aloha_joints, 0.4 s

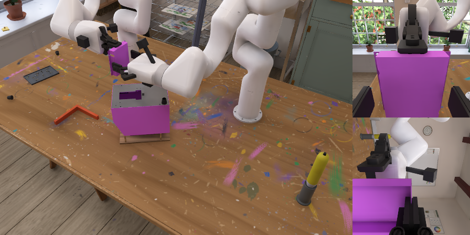R joints 3 -14 1 139 92 87 145, 428 -61 391, 0 100 0, 0 0 100, 0. L joints 26 -6 -8 138 102 77 -134, 429 -17 343, 0 -100 1, -100 0 0, 89. Camera 1132 648 928, -63 -41 -66, -55 84 1
[0.447, -0.101, -0.137, 2.405, 1.785, 1.338, -2.334, 1.00, 0.056, -0.247, 0.015, 2.421, 1.608, 1.514, 2.537, 0.00]

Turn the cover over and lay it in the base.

[0.461, -0.095, -0.120, 2.398, 1.810, 1.314, -2.338, 1.00, 0.056, -0.247, 0.014, 2.421, 1.609, 1.515, 2.536, 0.00]
